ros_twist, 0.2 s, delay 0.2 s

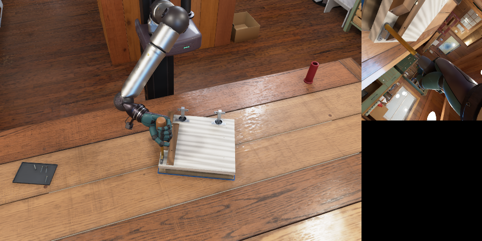R 687 -167 200, 100 -1 -7, -1 97 -24, 0, tips 35 63 103, 20 37 69, 6 35 71, -9 28 70, -20 27 70. Base. Camera 1362 -339 1087, -64 21 -74, 31 95 1

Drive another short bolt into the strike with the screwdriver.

twist: {linear: {x: -0.001, y: 0.001, z: 0.030}, angular: {x: 0.00, y: 0.00, z: 0.00}}
gripper: {position: 0.000}
thumb: {thumb_x: 0.000, thumb_y: 0.000, thumb_z: 0.000}
index: {index_x: -0.004, index_y: -0.003, index_z: -0.005}
middle: {middle_x: 0.000, middle_y: 0.000, middle_z: 0.000}
ring: {ring_x: 0.000, ring_y: 0.000, ring_z: 0.000}
little: {little_x: 0.000, little_y: 0.000, little_z: 0.000}
cmd_vel: {linear: {x: 0.000, y: 0.000}, angular: {z: 0.00}}
